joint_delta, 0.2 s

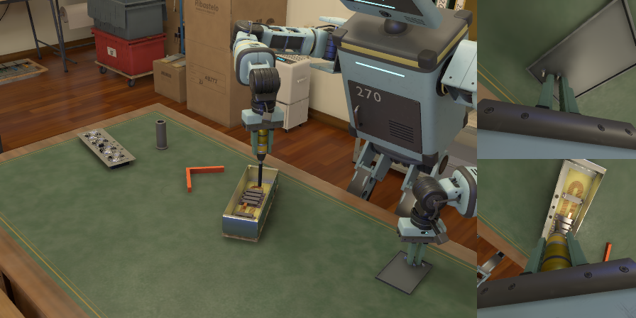R joints 125 26 -102 87 -80 81 -4, 550 -119 216, 1 3 -100, 89 -46 0, 32. L joints 61 60 -55 110 63 -85 -93, 426 340 15, 0 0 -100, 71 -71 0, 11. Torso joints 428. Base. Camera 1550 775 918, -62 -62 -48, -71 70 2

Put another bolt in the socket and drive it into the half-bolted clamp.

R501500500500500501500468 L500500500500500500500496 B500500500
